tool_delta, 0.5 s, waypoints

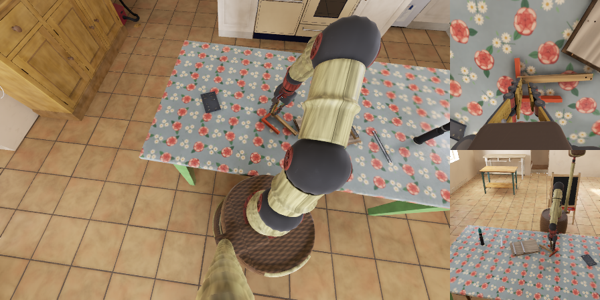R 284 815 603, -6 100 7, 67 9 -74, 14. Base. Camera 1644, 0 91 40, 100 0 0

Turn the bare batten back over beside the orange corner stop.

R501499475500500502500
